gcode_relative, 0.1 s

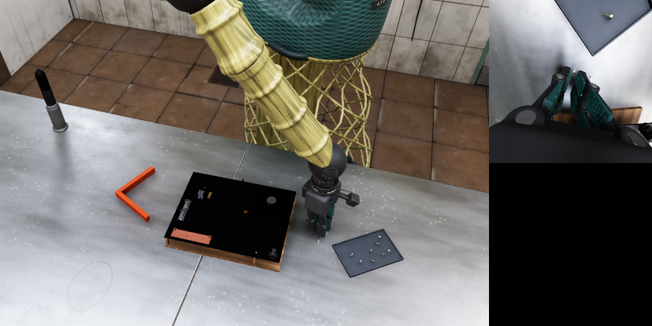R 506 -463 782, 5 0 -100, 29 -96 1, 13. Base. Camera 960 -1036 1762, -55 41 -73, 60 80 0

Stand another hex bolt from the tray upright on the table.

G91 G1 X0.0 Y0.0 Z0.0 A0.0 B0.0 C0.0 S12.7
